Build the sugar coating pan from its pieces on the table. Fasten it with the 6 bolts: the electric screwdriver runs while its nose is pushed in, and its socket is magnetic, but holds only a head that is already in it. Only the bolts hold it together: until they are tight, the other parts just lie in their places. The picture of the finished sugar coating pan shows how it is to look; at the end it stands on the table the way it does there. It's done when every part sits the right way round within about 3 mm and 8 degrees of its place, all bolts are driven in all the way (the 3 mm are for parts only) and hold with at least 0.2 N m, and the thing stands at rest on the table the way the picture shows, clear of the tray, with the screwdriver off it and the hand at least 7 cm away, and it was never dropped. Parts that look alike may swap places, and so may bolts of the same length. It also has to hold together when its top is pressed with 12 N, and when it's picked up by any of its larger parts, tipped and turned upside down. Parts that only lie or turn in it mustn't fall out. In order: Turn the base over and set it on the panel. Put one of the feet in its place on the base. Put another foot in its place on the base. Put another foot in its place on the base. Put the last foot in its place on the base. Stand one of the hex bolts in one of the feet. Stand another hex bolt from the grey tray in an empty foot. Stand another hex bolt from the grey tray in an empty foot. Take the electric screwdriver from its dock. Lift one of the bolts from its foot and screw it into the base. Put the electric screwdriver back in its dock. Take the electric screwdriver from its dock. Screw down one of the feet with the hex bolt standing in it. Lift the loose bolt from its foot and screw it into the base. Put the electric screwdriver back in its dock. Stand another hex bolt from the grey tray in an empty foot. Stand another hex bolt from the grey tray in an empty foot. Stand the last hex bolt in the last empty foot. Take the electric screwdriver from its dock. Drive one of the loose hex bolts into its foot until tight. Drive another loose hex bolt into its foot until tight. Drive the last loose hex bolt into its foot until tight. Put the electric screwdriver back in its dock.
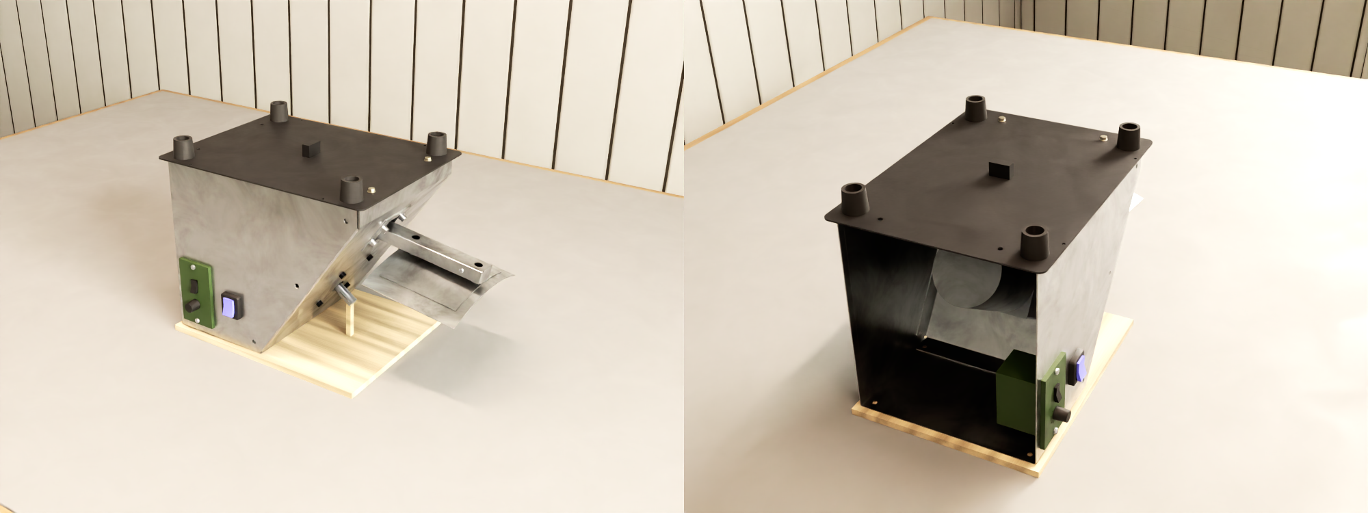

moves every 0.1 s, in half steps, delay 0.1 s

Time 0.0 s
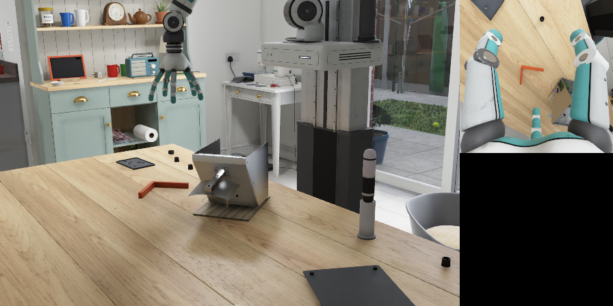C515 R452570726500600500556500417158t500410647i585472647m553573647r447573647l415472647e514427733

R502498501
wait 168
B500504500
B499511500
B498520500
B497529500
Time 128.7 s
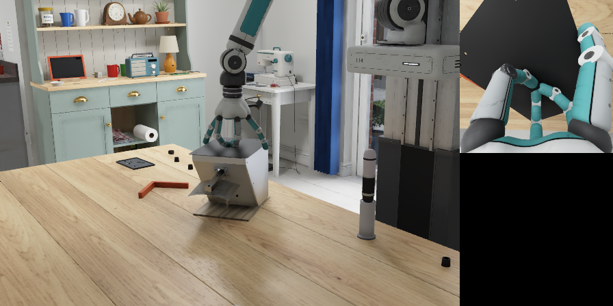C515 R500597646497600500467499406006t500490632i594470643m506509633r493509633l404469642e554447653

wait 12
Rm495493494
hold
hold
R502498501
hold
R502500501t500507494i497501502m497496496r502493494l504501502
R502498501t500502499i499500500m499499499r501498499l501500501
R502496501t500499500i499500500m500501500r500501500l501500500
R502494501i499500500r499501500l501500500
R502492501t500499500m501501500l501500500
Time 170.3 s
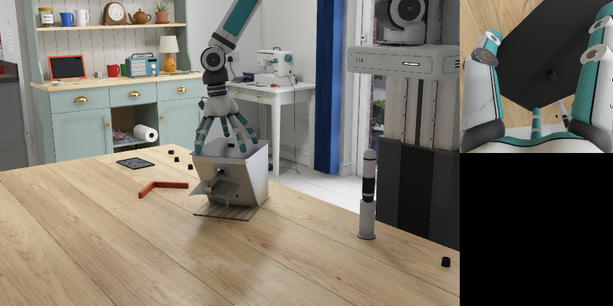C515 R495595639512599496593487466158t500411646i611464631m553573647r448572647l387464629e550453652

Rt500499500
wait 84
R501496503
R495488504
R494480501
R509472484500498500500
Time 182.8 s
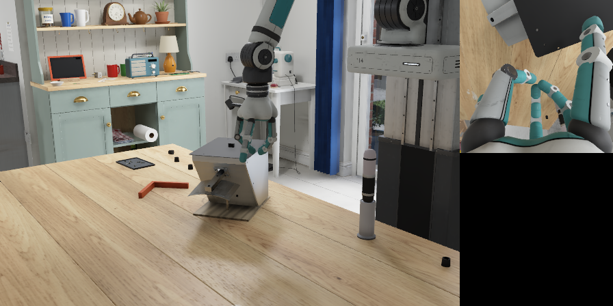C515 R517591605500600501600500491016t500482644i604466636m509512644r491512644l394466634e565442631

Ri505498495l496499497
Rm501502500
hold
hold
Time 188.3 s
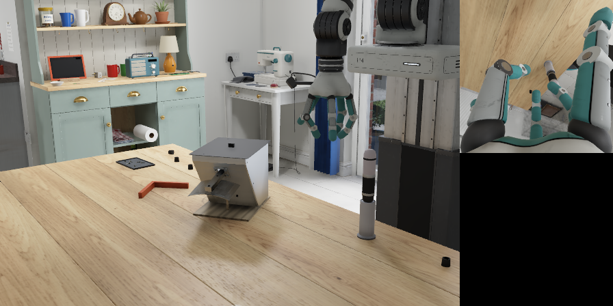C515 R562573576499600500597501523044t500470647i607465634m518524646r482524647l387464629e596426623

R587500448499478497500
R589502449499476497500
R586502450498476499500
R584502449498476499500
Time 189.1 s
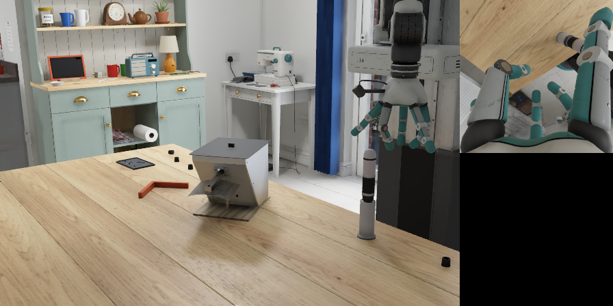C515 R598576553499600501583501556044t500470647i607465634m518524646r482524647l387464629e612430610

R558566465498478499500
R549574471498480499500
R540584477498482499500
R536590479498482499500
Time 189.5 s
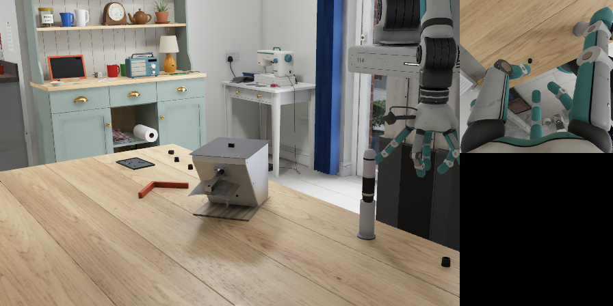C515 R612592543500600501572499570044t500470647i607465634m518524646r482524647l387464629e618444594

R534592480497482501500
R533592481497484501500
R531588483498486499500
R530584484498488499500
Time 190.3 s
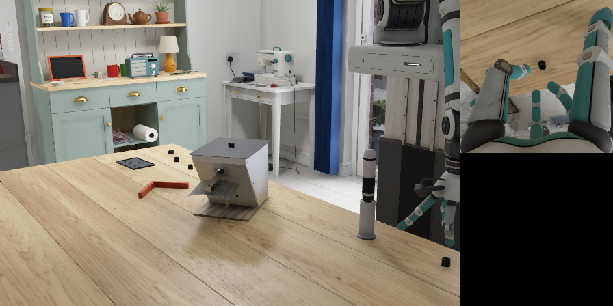C515 R624626536500600501558500581044t500470647i607465634m518524646r482524647l387464629e624470579

R502500501
R502500501
hold
R501498503
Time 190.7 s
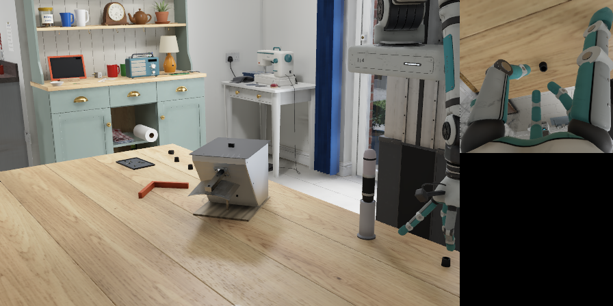C515 R624628536500600500558500582044t500470647i607465634m518524646r482524647l387464629e624472579

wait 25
R499500504t500502500i506498495m499499500r501499500
R496514512t500501500m500499500
R494528520t500505498i504499496m498497499r502497499l501500501
R491532520t500508497i499500500m496495498r504495498l504501503
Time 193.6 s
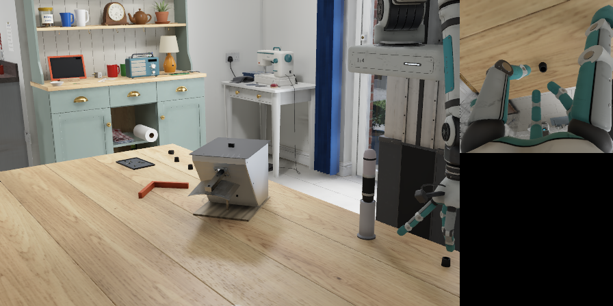C515 R624629536500600500558500582042t500471647i609464632m517524646r483523647l387464629e624473578

R491528516t500509496i495502504m495494497r505494497l507502506
R495526511i495502504m496495498
R497524508t500504499i496501503m498496499r503496499l506502505
R499518504i498501501l506502505
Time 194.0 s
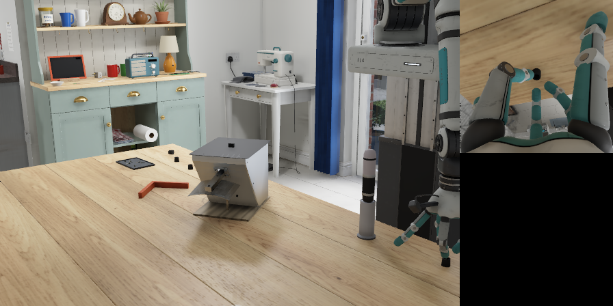C515 R622636540500600500558500582027t500480643i603467638m513518644r487518644l393465634e623478577

R502514504m499498500l506502505
R502508501t500492504i511496491m503504503r496505503l492497493
R501506503i513496489l490497491
R501504503i512496490
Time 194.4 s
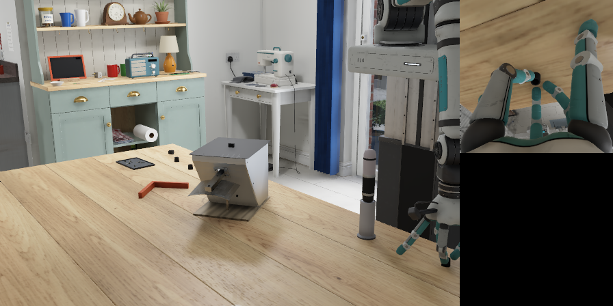C515 R622640540500600500558500582028t500478645i601467639m513518645r487518645l395466636e623481576

Rl494498494
Rl498499498
Rt500503500i507498493m499499500r501498500l496498496
R501498503t500506500m497496500r503496500
hold
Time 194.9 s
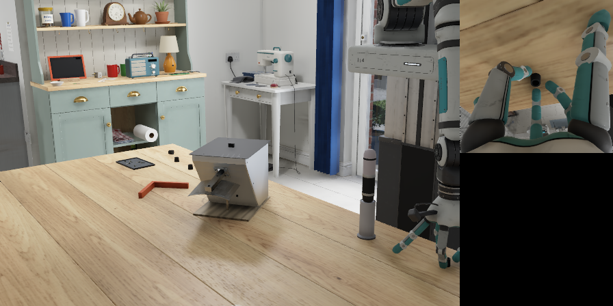C515 R622640540500600500558500582035t500474647i606466635m515520647r485521647l392465633e623482576

Rt500506500m497496500r503495500
Rt500506500m496495500r503495500
Rt500506500r503495500
Rt500506500m496495500r504495500
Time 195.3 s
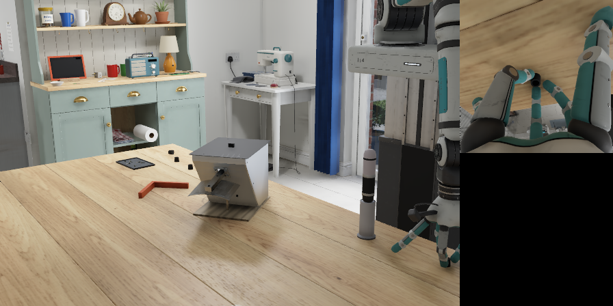C515 R622640540500600500558500582022t500482647i608465634m512516647r488516647l390464632e623482576

Rt500506499m496495499r504495499
Rt500502499m499498499r501499499
Rt500505497i504499496m497496497r503497497l498500498
Rt500508495i501499499m495494496r505494496l501501501
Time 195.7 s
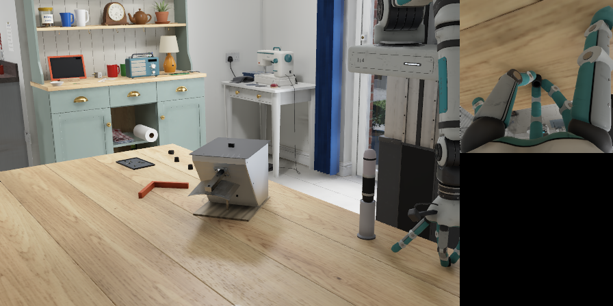C515 R622640540500600500558500582015t500485648i608465633m510513648r490513648l390464632e623482576

R502490501t500510494i497501502m494493495r506493495l504502504
R502482501i495501504l506502505
R501472503i495502504l506502504
R499468504i497501502l505502504
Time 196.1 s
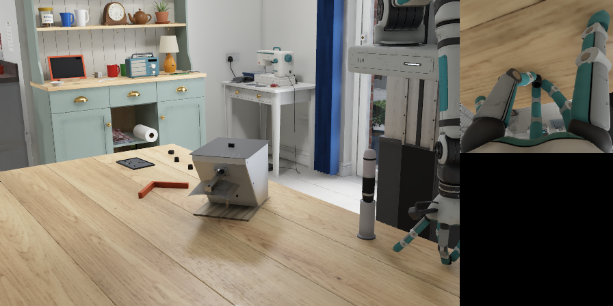C515 R622638540500600500558500582014t500486646i603467638m509513647r491512647l395466636e623479577

R499476502r505493496l505501503
Rl506502504
Ri501500499l504501502
Rl504501502
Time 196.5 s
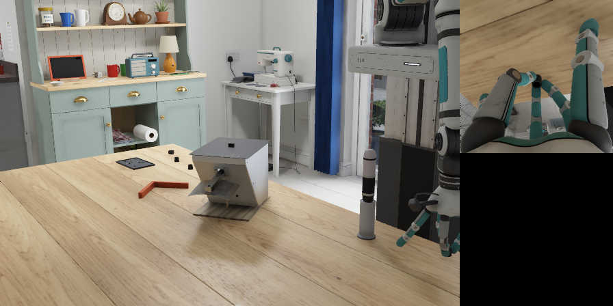C515 R622634540500600500558500582014t500486646i597468642m509513647r491512647l401468640e623476577

Ri503499498l504501502
Rt500508496l505502503
Rl505502502
Rm495492495l504501502
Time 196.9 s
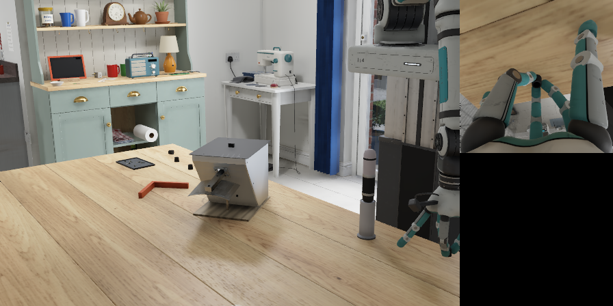C515 R622635540500600500558500582014t500486647i597469642m509513647r490512647l406470643e623477577

Rl503501501
Rl502501501
Rt500509495r505494496
hold
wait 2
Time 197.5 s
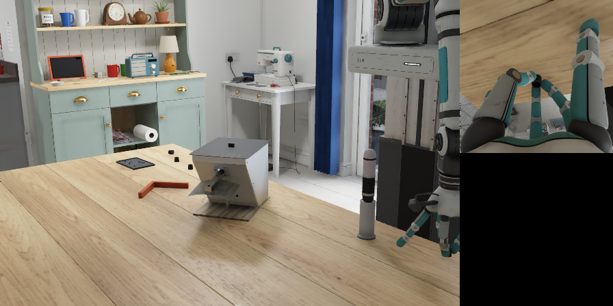C515 R622635540500600500558500582014t500486647i598468641m509512647r491512647l411471645e623477577

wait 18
R501494503
R498472503
R495448504500502500500
R492426509500506500500
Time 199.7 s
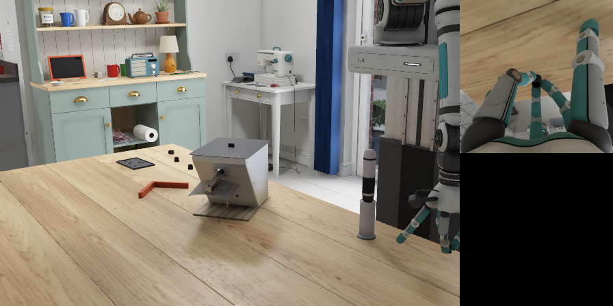C515 R622631540500600500558500581014t500486647i598468641m509512647r491512647l411471645e623474578

R487412515500512500500
R482404519500514500500
R482404522502516501500
R484404520503518499500
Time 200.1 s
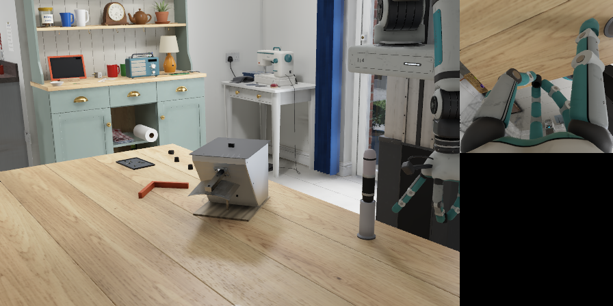C515 R619612543500600499565501576014t500486647i598468641m509512647r491512647l411471645e621458584

R484404520501520498500
R482404522500520500500
R478406524502522501500
R471414531502524501500
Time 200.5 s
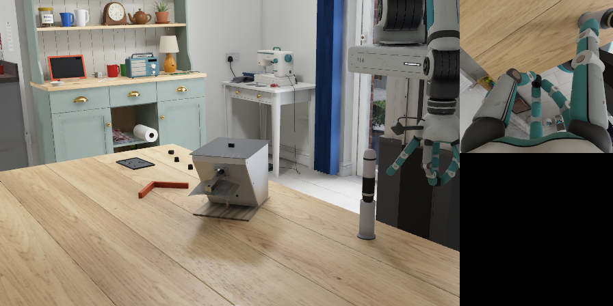C515 R615591547500600500576500565014t500486647i598468641m509512647r491512647l411471645e619442596

R460422540500524500500
R450438551500524500500
R442454559503526499500
R437470566503526499500
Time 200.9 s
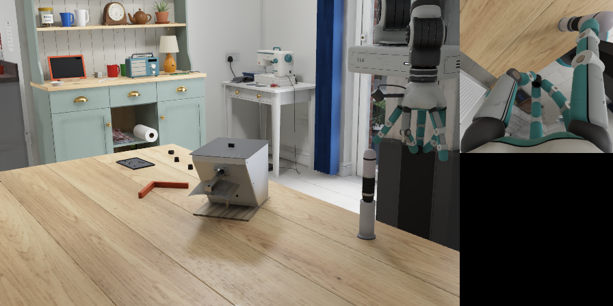C515 R605576556500600500586500550014t500486647i598468641m509512647r491512647l411471645e616429610

R433482568500526500500
R433492573500528500500
R432498574502528501500
R433498573502528501500
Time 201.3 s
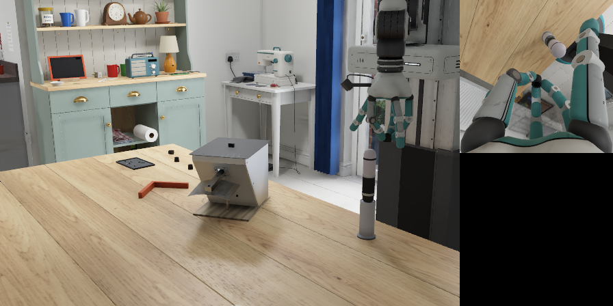C515 R591573571501600500595499531014t500486647i598468641m509512647r491512647l411471645e610424620

R431496571502528501500
R430496573502530501500
R432498574501530503500
R433500573501530503500
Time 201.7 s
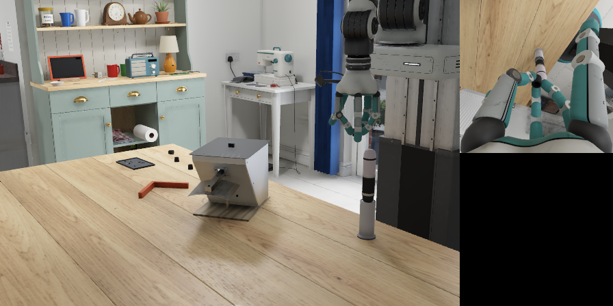C515 R576573586501600500600499510014t500486647i598468641m509512647r491512647l411471645e603422628

R435502572502528501500
R435502572502528501500m495493496
R436502575502530501500
R433504575502530501500
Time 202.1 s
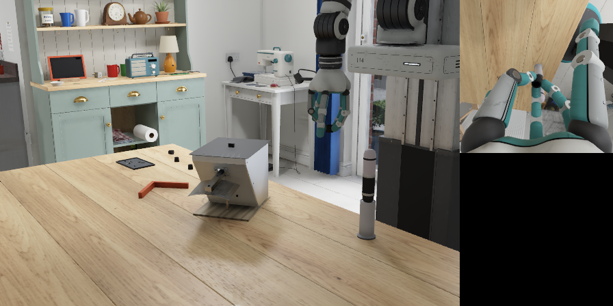C515 R562573601501600500599499488014t500486647i598468641m509512647r491512647l411471645e597421634

R432506574502528501500
R432506574501528503500r505494496
R430508573501528503500
R430510573502528501500
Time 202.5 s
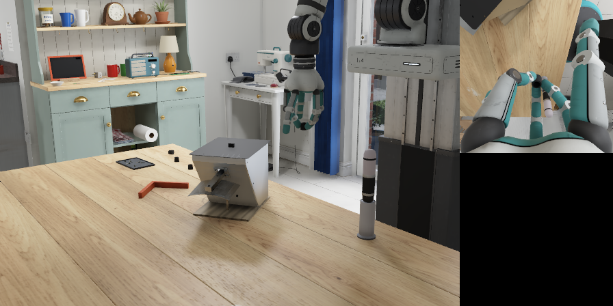C515 R547575617500600500594500466014t500486647i598468641m509512647r491512647l411471645e589422641

R430514573502528501500
R429514570502526501500
R432514570502526501500
R434514571502526501500
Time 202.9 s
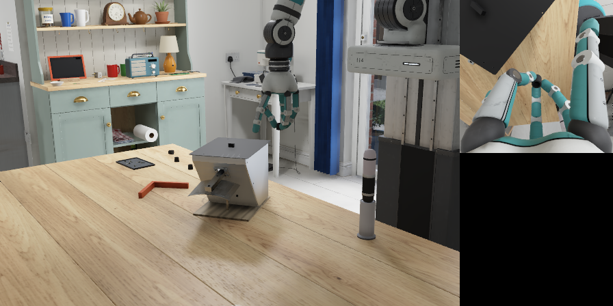C515 R532578632501600500585499448014t500486647i598468641m509512647r491512647l411471645e579425647

R433512573501524503500
R434510571499522502500
R437510570500522500500t500508496r505493496
R435512569502522501500
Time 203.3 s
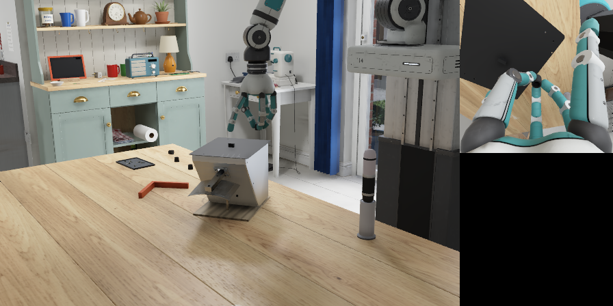C515 R517581647501600499574499433014t500486647i598468641m509512647r491512647l411471645e571430654

R433512568502520501500
R433510568502518501500
R433510568502518501500
R436512568502516501500
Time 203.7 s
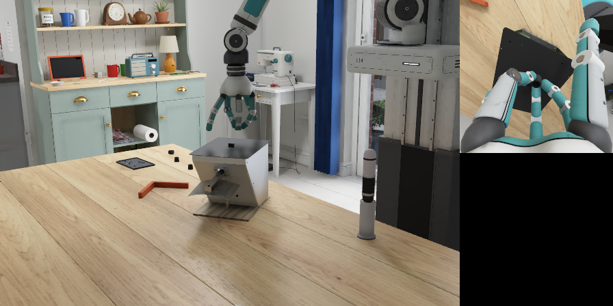C515 R501584664501600500562500422014t500486647i598468641m509512647r491512647l411471645e560439664

R443514561502512501500
R460518543501508503500
R478522524501506503500
R490516510
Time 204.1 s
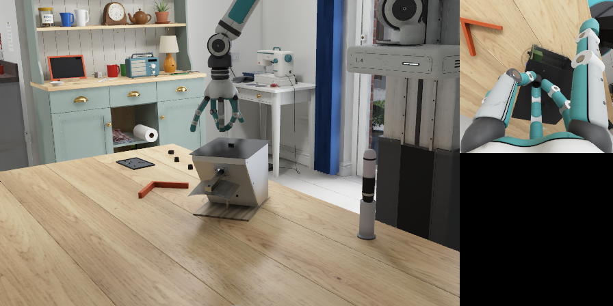C515 R491588674500600500556500417014t500486647i598468641m509512647r491512647l411471645e555446669

R498508503500500500500
R501502503
hold
hold
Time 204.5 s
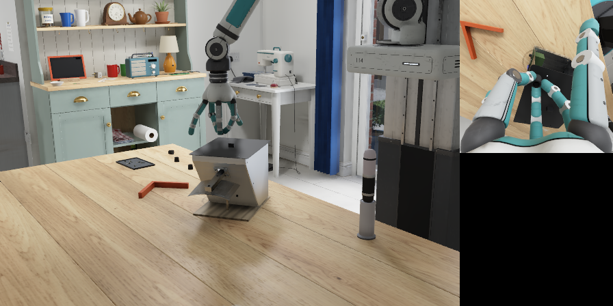C515 R490590675501600500556500417014t500486647i598468641m509512647r491512647l411471645e554447669

hold
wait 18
R503504499r504493496
R501514498
R501516498
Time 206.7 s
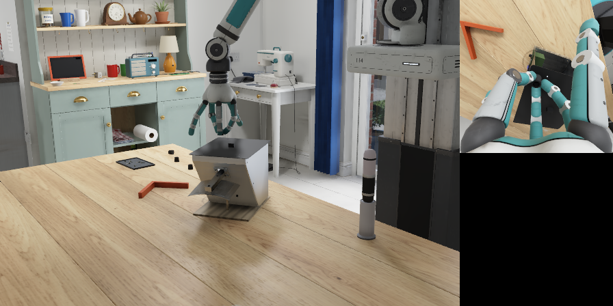C515 R491591675501600500556500417014t500486647i598468641m509512647r491512647l411471645e553448669

R503512499
R503506499t500509495r505494496
hold
Rt500504498i501500499m498497498r502497498
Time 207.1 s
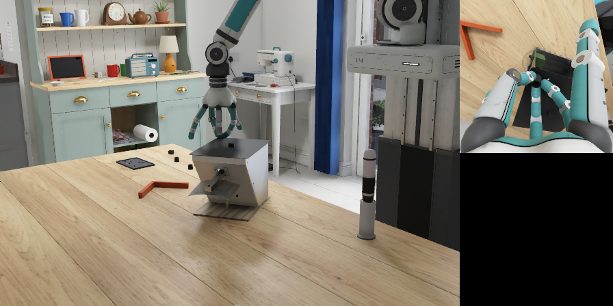C515 R490593674501600500556500417014t500486647i598468641m509512647r490512647l411471645e552450669

Rt500499500i501500500m499500500r499500500
Rm500501500
Rt500499500m501501500r500501500
Rr500501500
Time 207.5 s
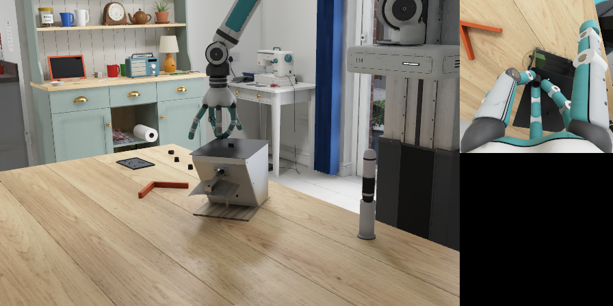C515 R490593674500600500556500417016t500484647i598469642m509513647r489513647l411471645e552450669

Rt500499500i499500501m501501500r499502500
Rt500494500i501499500m503504500r497504500l497499499
Rt500491499i508497494m505506499r496507499l488496493
Ri511496492m504506500l487495492
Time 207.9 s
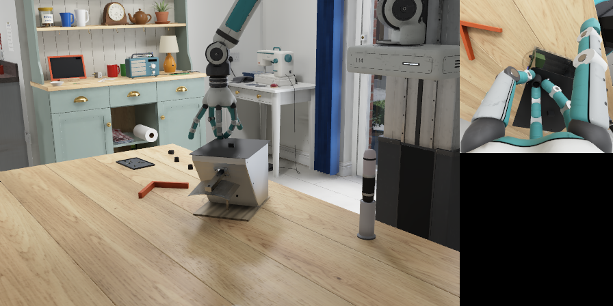C515 R490593674501600500556500417022t500481647i599468641m511515647r488515647l409471645e552450669

Ri508497494m503504500r498504500l484495489
Rl488496491
Ri506498494l491497493
Rl494498495
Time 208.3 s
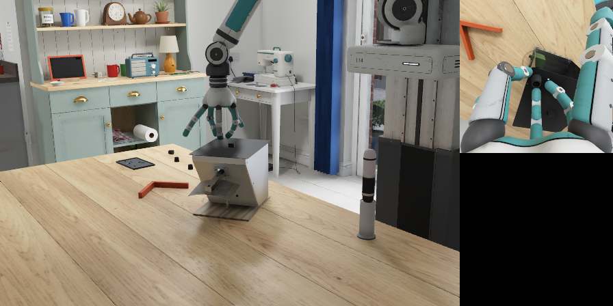C515 R490593674501600500556500417034t500475646i607465634m515520647r485520647l393465634e552450669

hold
Ri503499497
Rl499499499
hold
Rl499500499
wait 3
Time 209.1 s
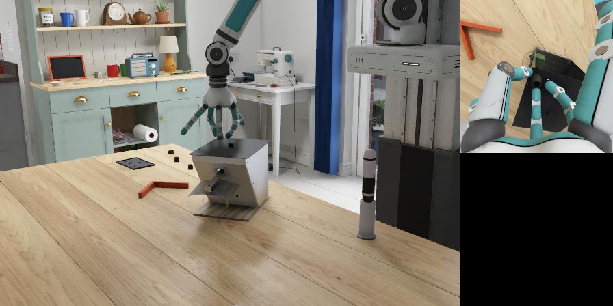C515 R490593674501600500556500417034t500475646i612463629m515520647r485520647l387464629e552450669

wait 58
R502494501t500499500m501501500r499501500
R503482502
R503468502
R502454501
R501450498
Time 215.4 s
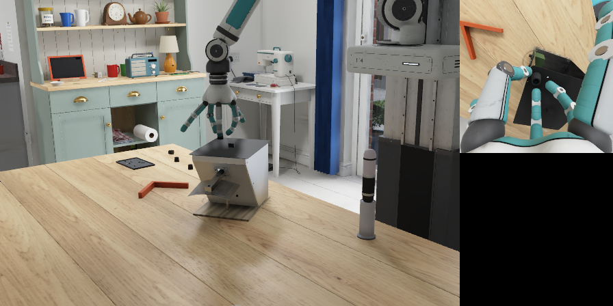C515 R491590675500600500556500417036t500474646i612463629m515521647r485521647l387464629e554447669

R501456498
R501468498
R503484499
hold
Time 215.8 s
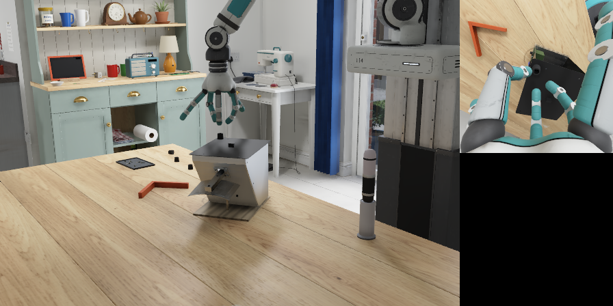C515 R490581674500600500556500417036t500474646i612463629m516521647r484521647l387464629e558442669

hold
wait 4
R502494501
R503478499
R503456499
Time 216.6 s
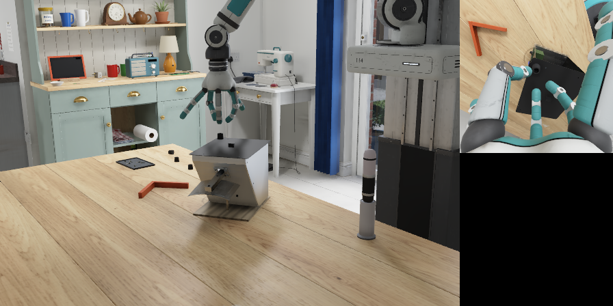C515 R490580674501600500556500417036t500474646i612463629m516521647r484521647l387464629e558442669

R503436499
R500422500
R500414500
R501410498
